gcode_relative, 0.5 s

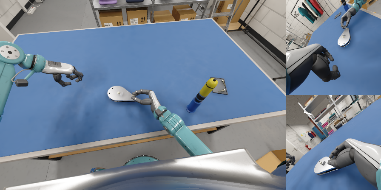R 452 -10 816, 37 91 -19, 92 -39 -4, 5, tips 15 38 124, 21 57 125, 4 58 125. L 534 265 863, 0 0 -100, -36 93 0, 9, tips 17 -30 107, 18 -64 108, 7 -44 74. Base. Head -8 58. Camera 157 -10 1296, 52 -7 -85, -14 -99 0

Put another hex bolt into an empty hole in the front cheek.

T1 G91 G1 X0.3 Y-0.2 Z-3.2 A0.0 B0.0 C0.0 S0.0
T1 M100 (thumb) -0.9 0.3 -0.3
T2 G91 G1 X0.0 Y0.0 Z0.0 A0.0 B0.0 C0.0 S9.2
